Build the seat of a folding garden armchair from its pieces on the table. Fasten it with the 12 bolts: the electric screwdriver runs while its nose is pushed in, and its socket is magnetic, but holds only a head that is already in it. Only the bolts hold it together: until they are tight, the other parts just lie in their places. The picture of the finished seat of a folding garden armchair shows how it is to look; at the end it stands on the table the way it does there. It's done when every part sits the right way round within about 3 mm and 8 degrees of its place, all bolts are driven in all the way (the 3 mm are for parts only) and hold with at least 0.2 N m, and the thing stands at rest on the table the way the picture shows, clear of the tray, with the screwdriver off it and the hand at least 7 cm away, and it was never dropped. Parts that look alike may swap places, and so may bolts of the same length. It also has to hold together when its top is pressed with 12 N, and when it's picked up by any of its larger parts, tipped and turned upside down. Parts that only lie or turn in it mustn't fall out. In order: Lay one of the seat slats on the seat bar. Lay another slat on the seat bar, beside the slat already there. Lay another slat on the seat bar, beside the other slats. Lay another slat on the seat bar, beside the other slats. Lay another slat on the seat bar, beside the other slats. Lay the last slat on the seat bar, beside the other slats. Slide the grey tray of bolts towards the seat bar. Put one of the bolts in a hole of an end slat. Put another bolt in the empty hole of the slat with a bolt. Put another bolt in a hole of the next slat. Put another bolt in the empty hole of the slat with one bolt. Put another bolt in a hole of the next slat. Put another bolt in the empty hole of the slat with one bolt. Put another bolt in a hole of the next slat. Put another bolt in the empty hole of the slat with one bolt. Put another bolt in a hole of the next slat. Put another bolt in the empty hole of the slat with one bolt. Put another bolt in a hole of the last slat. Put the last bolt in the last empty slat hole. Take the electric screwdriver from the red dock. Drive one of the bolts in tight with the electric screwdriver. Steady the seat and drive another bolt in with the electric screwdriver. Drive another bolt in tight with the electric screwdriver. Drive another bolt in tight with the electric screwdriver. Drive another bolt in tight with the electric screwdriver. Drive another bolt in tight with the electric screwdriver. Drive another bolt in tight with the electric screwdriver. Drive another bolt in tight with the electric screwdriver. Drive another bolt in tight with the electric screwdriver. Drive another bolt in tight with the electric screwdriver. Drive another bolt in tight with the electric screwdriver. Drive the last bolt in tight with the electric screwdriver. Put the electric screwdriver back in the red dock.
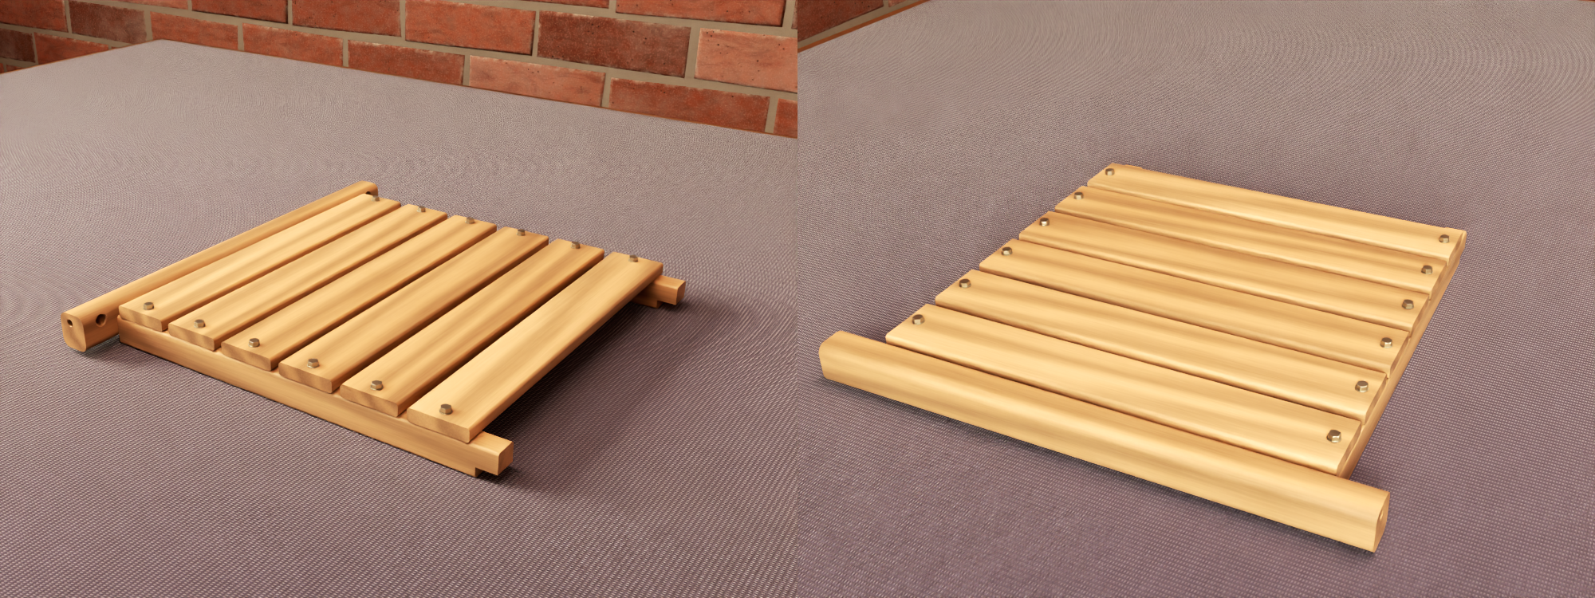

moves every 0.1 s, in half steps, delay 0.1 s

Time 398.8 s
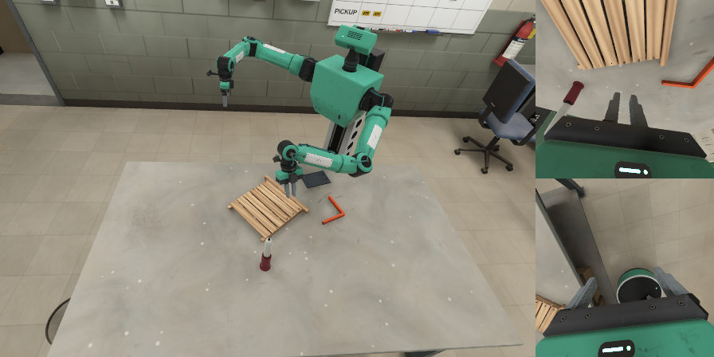C546 R458719615500600500501500600106e489674702 L545729453516594469592497539018e627704481

L554442570533502515500e568450467
L558448581539502515503e569468475
L560460584543502517500e575478475
Re498504495 L560470584543500517500e585476478
L565480589546500516500e594476483
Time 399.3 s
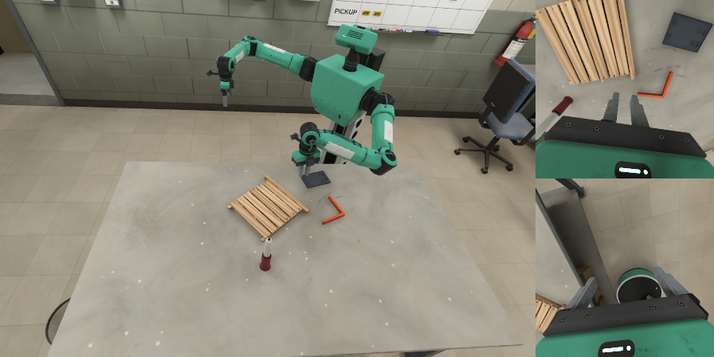C546 R459720615500600501501499600106e489675702 L561715475500600503593498536021e648694474

L566486594547502517500e600480488
L570498596546502519500
L569500593546500519500e597530500
L566506592547500517500
L562512590547500517500
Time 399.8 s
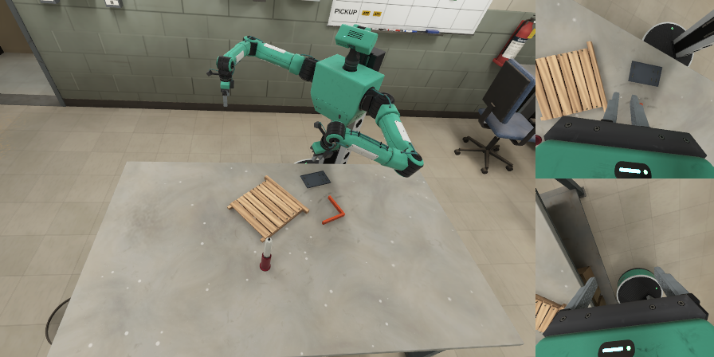C546 R459720615500600501501499600106e489676702 L579715500484589543594500535021e675696473

L559522586546502516500
L559534582542502515500
L556542576539500515500
L551552571537500515500
L539564556530500511500
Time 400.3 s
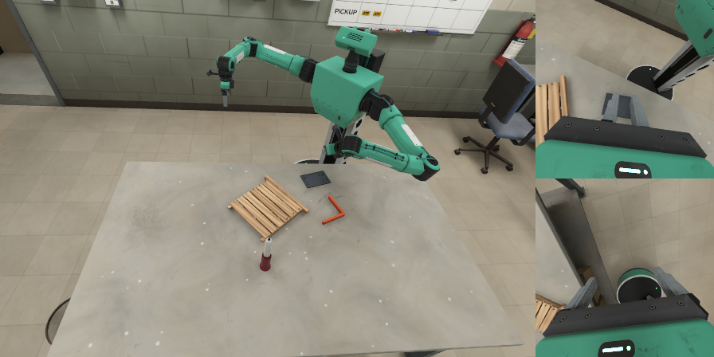C546 R459719615500600500501500600106e489675702 L594724521474565572594500534021e700705480

L525576540521500506500
L513590522512500504500
L508600511
L505604503
L504602502500500500500
